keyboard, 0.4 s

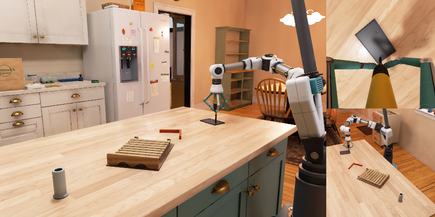R 348 377 1632, 2 100 0, 84 -1 -54, 20, tips 0 -17 166, 15 7 166, -13 7 166. Base. Camera 446, 0 20 98, 100 1 0

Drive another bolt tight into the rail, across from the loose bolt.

> r1 w1 q37 x14
